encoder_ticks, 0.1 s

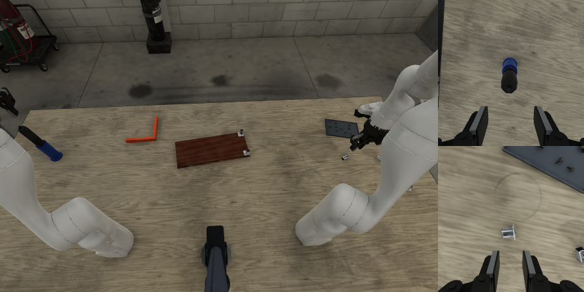R joints -37 26 4 117 -4 37 57, 346 -572 106, 0 0 -100, 21 -98 0, 26. L joints -37 26 10 77 -4 78 35, 419 667 286, 0 0 -100, 22 -98 0, 51. Camera -90 -4 813, 55 -3 -84, -5 -100 0
1622,2342,2098,3378,2008,2474,2692,26,1622,2346,2158,2921,1999,2930,2442,51

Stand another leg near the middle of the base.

1619,2346,2106,3370,2009,2477,2684,26,1622,2346,2158,2921,1999,2930,2441,51
